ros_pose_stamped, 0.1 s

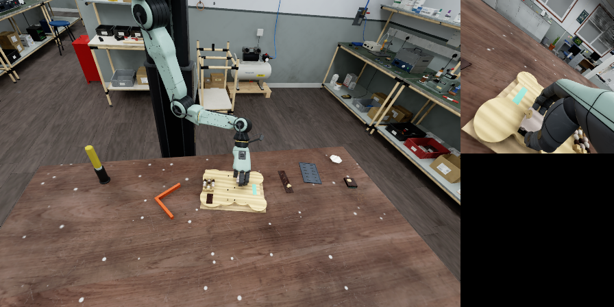R 411 444 804, 0 0 -100, 100 2 0, 47, tips 20 20 149, 31 87 150, 8 86 150, -14 52 69. Base. Camera 1088 327 1592, -73 5 -68, -2 100 9
pose: {position: {x: 0.4112, y: 0.4438, z: 0.8039}, orientation: {x: -0.701, y: -0.713, z: -0.001, w: 0.000}}
gripper: {position: 0.0474}
thumb: {thumb_x: 0.0196, thumb_y: 0.0197, thumb_z: 0.1487}
index: {index_x: 0.0310, index_y: 0.0870, index_z: 0.1496}
middle: {middle_x: 0.0085, middle_y: 0.0856, middle_z: 0.1498}
ring: {ring_x: -0.0136, ring_y: 0.0518, ring_z: 0.0685}
base: {forward: 0.0000, left: 0.0000, turn_left: 0.000}

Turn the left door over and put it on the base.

pose: {position: {x: 0.4118, y: 0.4431, z: 0.8003}, orientation: {x: -0.699, y: -0.715, z: -0.001, w: 0.001}}
gripper: {position: 0.0329}
thumb: {thumb_x: 0.0203, thumb_y: 0.0282, thumb_z: 0.1479}
index: {index_x: 0.0307, index_y: 0.0834, index_z: 0.1491}
middle: {middle_x: 0.0082, middle_y: 0.0812, middle_z: 0.1488}
ring: {ring_x: -0.0136, ring_y: 0.0513, ring_z: 0.0684}
